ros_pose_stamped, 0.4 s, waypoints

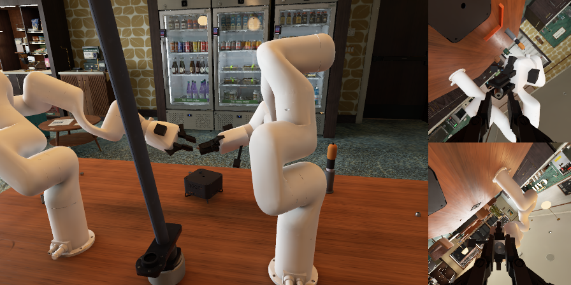R 369 -28 226, -44 87 -21, -71 -19 68, 17. L 368 39 241, 0 -97 -26, 71 -18 68, 26. Camera -569 -264 582, 92 20 -33, 21 -98 -2
right_pose: {position: {x: 0.3689, y: -0.0280, z: 0.2260}, orientation: {x: -0.461, y: 0.627, z: 0.620, w: 0.103}}
right_gripper: {position: 0.0169}
left_pose: {position: {x: 0.3675, y: 0.0392, z: 0.2409}, orientation: {x: 0.733, y: 0.304, z: -0.233, w: 0.563}}
left_gripper: {position: 0.0265}

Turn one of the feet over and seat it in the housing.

right_pose: {position: {x: 0.3689, y: -0.0281, z: 0.2257}, orientation: {x: -0.461, y: 0.627, z: 0.619, w: 0.103}}
right_gripper: {position: 0.0073}
left_pose: {position: {x: 0.3651, y: 0.0199, z: 0.2349}, orientation: {x: 0.732, y: 0.304, z: -0.233, w: 0.563}}
